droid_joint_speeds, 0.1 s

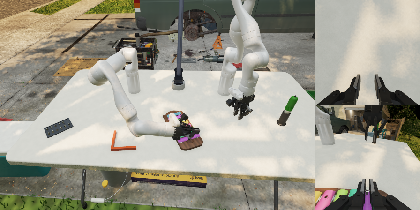R joints -5 78 -40 74 -35 55 132, 509 86 61, -35 87 -36, 91 40 8, 8. L joints 23 26 29 120 -20 39 -95, 420 320 111, 0 0 -100, -91 -41 0, 30. Camera 1209 -29 790, -78 -9 -62, -9 100 -3

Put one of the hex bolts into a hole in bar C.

[0.01, 0.02, 0.00, -0.01, 0.00, -0.01, 0.01, 0.94, 0.00, 0.00, 0.00, 0.00, 0.00, 0.00, 0.00, 0.65]
